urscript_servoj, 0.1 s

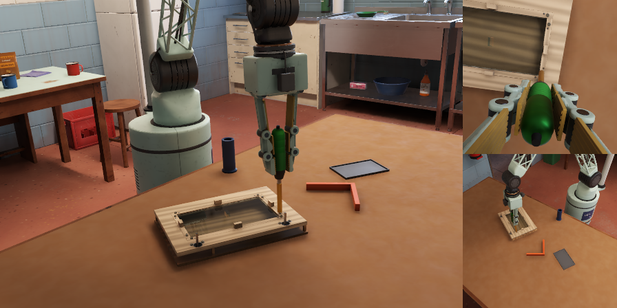R joints 81 28 111 -2 37 6, 133 -706 168, -1 -7 -100, 100 7 -1, 31. Torso joints 5. Base. Camera -252 -1659 574, 26 90 -35, 95 -29 -5
servoj([1.4192, 0.4832, 1.9340, -0.0282, 0.6452, 0.1037])
rq_move(210)
set_torso([0.005])
set_base([0.000, 0.000, 0.0000])

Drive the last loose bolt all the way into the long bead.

servoj([1.4221, 0.4794, 1.8950, -0.0184, 0.7066, 0.0927])
rq_move(226)
